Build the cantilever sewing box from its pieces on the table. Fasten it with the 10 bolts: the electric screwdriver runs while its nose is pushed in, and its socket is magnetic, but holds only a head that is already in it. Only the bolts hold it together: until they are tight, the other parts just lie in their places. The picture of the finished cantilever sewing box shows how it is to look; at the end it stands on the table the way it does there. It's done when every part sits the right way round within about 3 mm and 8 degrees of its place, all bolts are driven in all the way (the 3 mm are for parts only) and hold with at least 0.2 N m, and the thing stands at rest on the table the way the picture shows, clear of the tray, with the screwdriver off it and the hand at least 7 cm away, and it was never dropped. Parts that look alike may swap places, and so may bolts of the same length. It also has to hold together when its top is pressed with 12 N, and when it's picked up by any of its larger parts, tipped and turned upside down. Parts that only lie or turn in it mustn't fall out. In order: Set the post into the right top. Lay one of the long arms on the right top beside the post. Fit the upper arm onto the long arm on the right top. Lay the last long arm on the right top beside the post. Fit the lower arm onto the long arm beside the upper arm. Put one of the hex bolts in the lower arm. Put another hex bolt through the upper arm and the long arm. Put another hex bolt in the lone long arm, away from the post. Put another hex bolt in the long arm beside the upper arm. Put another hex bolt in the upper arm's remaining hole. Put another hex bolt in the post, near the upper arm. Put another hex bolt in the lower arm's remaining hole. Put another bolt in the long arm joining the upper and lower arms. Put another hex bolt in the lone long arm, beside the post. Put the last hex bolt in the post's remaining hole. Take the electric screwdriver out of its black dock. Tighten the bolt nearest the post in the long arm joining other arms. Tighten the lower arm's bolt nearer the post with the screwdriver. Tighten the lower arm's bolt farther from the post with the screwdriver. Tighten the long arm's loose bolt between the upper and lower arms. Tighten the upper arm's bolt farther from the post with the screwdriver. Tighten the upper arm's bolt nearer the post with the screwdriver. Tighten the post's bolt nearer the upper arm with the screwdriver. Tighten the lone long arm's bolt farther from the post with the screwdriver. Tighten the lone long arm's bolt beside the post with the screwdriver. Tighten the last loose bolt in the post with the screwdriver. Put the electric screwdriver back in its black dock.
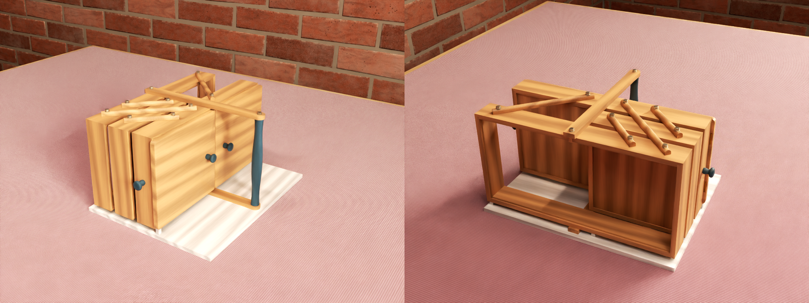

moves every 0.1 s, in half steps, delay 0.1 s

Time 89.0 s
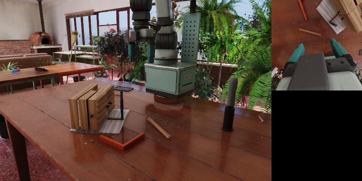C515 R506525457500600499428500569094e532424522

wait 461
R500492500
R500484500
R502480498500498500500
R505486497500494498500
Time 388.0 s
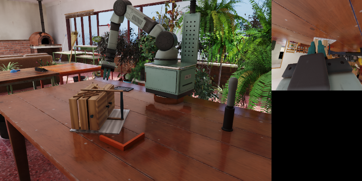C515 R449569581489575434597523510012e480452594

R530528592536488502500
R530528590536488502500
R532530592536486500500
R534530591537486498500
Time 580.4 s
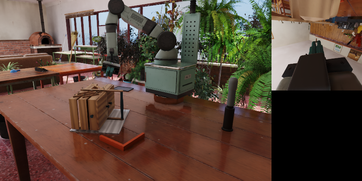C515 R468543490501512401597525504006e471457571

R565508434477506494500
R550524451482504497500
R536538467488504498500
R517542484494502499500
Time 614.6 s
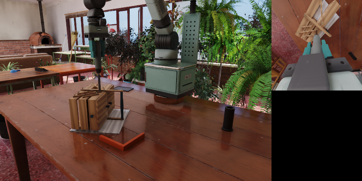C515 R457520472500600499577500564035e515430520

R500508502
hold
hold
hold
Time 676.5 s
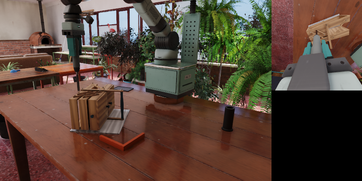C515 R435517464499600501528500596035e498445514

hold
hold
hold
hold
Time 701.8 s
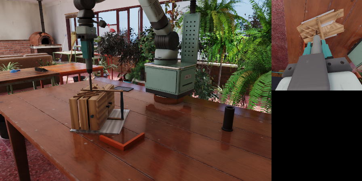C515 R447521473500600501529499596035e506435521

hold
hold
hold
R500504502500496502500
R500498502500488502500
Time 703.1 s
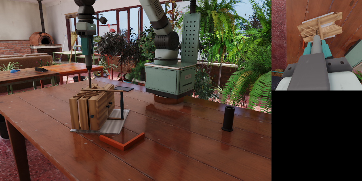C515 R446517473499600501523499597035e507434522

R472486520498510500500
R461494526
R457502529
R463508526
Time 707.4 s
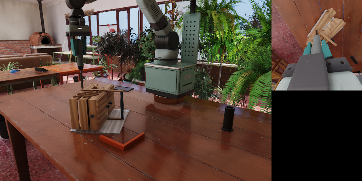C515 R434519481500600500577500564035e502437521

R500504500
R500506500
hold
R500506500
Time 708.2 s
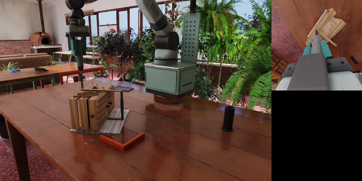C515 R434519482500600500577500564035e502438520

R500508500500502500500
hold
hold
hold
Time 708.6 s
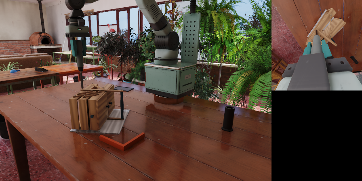C515 R434520482500600501577499564035e502438520

hold
hold
hold
hold
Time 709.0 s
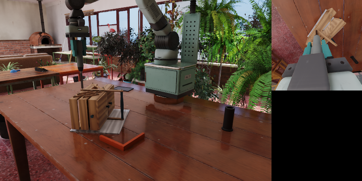C515 R434520482500600501577499564035e502438520

hold
hold
hold
hold
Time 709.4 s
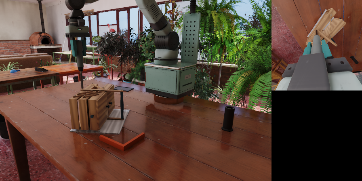C515 R434520482500600501577499564035e502438520

hold
R502508500
hold
hold
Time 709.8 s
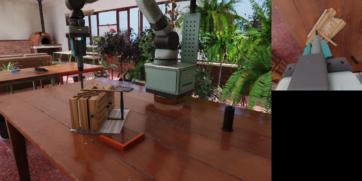C515 R434520482500600500577500564035e502438520

hold
hold
hold
hold
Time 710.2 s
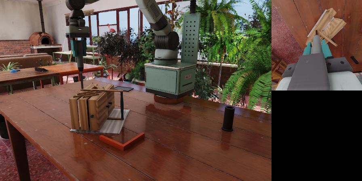C515 R434520482500600500577500564035e502438520

hold
hold
hold
R500508500
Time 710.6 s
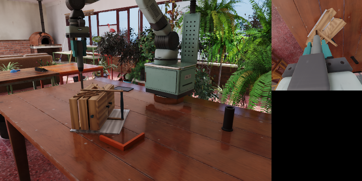C515 R434520482500600500577500564035e502438520

hold
hold
hold
hold
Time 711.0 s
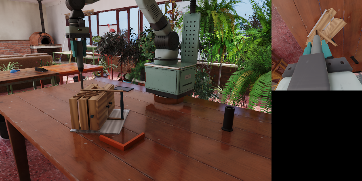C515 R434520482500600500577500564035e502438520

hold
hold
hold
hold
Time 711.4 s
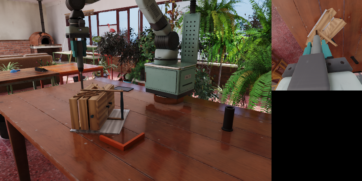C515 R434520482500600500577500564035e502438520

hold
R500506500
hold
hold
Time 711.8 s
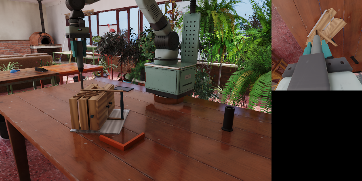C515 R434520482500600500577500564035e502438520

R502508500
hold
hold
R500506500
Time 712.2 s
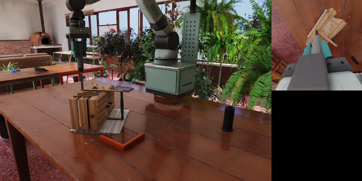C515 R434521482500600500577500564035e502438520

hold
hold
hold
hold
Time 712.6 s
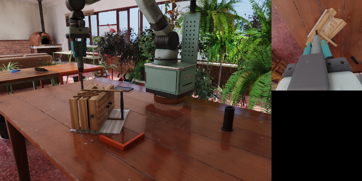C515 R434521482500600500577500564035e502438520

hold
R500508500
hold
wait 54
R500506500500496500500
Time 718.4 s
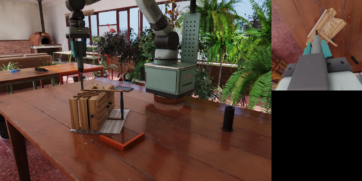C515 R434521482500600500577500564035e501438520

R500500500500490500500
R500496500500486500500
R500492500
R500490500500496500500
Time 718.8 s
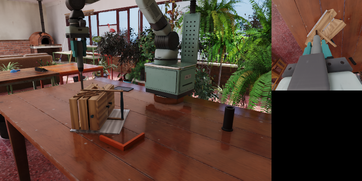C515 R434520482500600501573500568035e501438521

R500482500
R502478502
R502482511500504500500
R506484523500506500500
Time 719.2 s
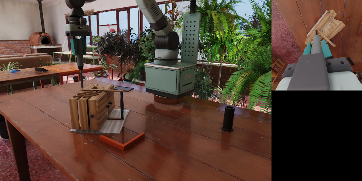C515 R435518482500600500572500569035e502437521

R510482538500510500500
R514482551500510500500
R517490568
R520498574
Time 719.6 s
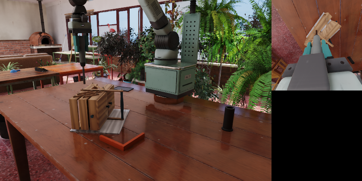C515 R436515489500600500576500565035e505433525

R520500576
R517502568
R514506553
R510508538
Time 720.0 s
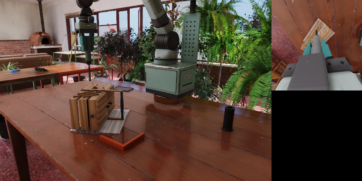C515 R440515504500600500577500564035e510427533

R507510521
R503506509
R502504502
hold
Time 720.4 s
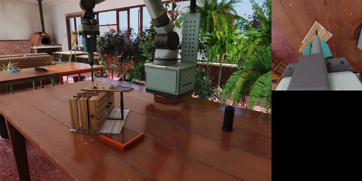C515 R442517509500600501577500564035e511425535

R500498500
hold
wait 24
R498500500
R498504500
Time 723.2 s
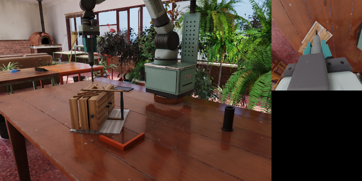C515 R442517509500600501577500564035e511425535

hold
hold
R500500500
R498502500
R498502500500486500500
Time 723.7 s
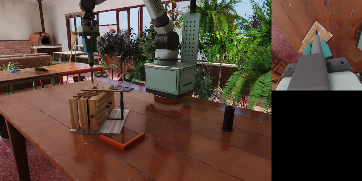C515 R441518509500600501577500564035e510426535

R500500500500470500500
R500500500500460500500
R500500500500458500500
R500500500500458500500
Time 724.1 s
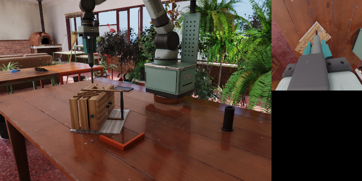C515 R441519509500600501568499574035e510426536

R500498500500460500500
R500498502500460500500
R500498502500460502500
R500498502500474502500
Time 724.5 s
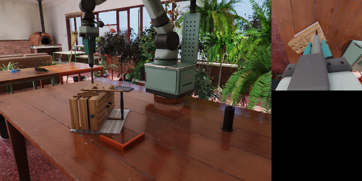C515 R441519509500600501540499592035e509426537

hold
R498498500502498500500
hold
hold
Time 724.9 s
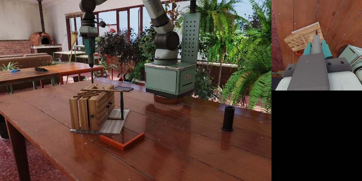C515 R441519509500600501528500596035e509426538

hold
hold
R500498500
R502500500
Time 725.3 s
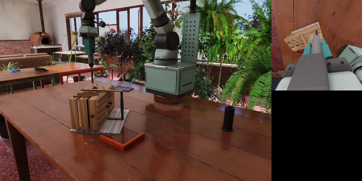C515 R441519509500600501528499596035e509426538

hold
hold
R500502500
R500504500
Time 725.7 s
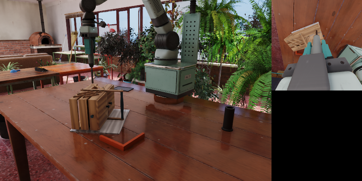C515 R441519509500600501528499596035e509425538

hold
R500506500
hold
R500508502
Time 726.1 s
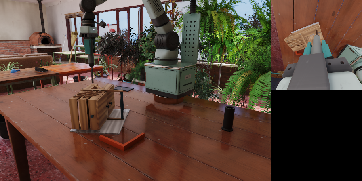C515 R441519509500600501528499596035e509426538

hold
R502508500
hold
hold
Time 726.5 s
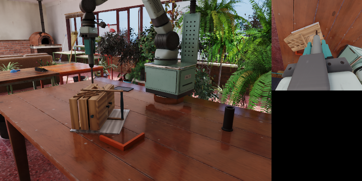C515 R441520509499600501528499596035e509426538

R500508502
hold
hold
R500508500
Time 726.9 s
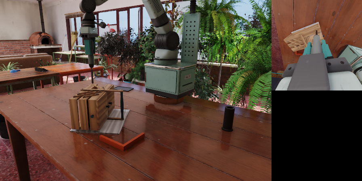C515 R441520509500600501528500596035e509426537

hold
hold
hold
hold
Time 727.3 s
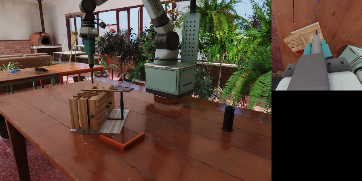C515 R441520509500600501528499596035e509426537

hold
hold
hold
hold
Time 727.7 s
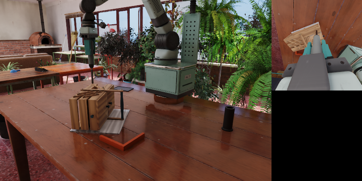C515 R441520509500600501528499596035e509426537

hold
hold
hold
hold
